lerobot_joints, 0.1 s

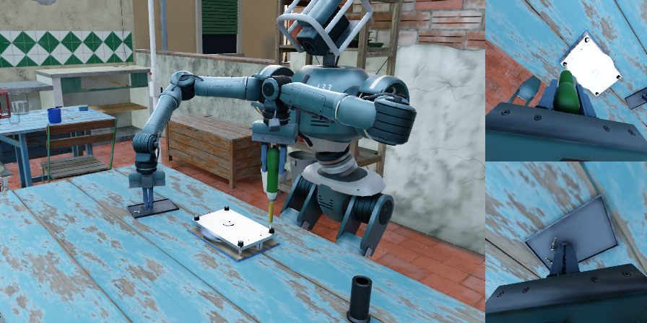R joints 96 47 -126 84 -81 60 151, 503 -317 16, 0 0 -100, -88 47 0, 3. L joints 95 36 -82 122 -82 97 -64, 353 97 218, 2 -1 -100, 50 -87 2, 34. Torso joints 344. Base. Camera 1112 856 567, -62 -72 -30, -76 65 1
{"right_j1.pos": 96.4, "right_j2.pos": 46.7, "right_j3.pos": -126.0, "right_j4.pos": 83.7, "right_j5.pos": -81.0, "right_j6.pos": 59.6, "right_j7.pos": 151.0, "right_grip.pos": 3, "left_j1.pos": 95.2, "left_j2.pos": 35.8, "left_j3.pos": -82.0, "left_j4.pos": 121.5, "left_j5.pos": -81.7, "left_j6.pos": 96.6, "left_j7.pos": -63.8, "left_grip.pos": 31, "t1.pos": 344.0, "forward.pos": 0.0, "left.pos": 0.0, "turn_left.pos": 0.0}

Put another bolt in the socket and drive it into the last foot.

{"right_j1.pos": 96.4, "right_j2.pos": 46.6, "right_j3.pos": -125.9, "right_j4.pos": 83.6, "right_j5.pos": -80.9, "right_j6.pos": 59.6, "right_j7.pos": 151.0, "right_grip.pos": 0, "left_j1.pos": 94.9, "left_j2.pos": 35.9, "left_j3.pos": -82.5, "left_j4.pos": 121.9, "left_j5.pos": -81.9, "left_j6.pos": 96.9, "left_j7.pos": -63.8, "left_grip.pos": 0, "t1.pos": 343.8, "forward.pos": 0.0, "left.pos": 0.0, "turn_left.pos": 0.0}
